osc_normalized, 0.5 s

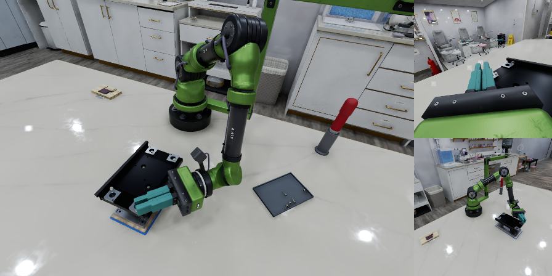R 448 106 109, 77 -64 5, -64 -77 4, 6. Camera 607 294 500, -70 -25 -67, -38 92 6

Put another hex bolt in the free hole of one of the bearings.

[-0.010, 0.002, -0.005, 0.000, 0.000, 0.000, 1.00]
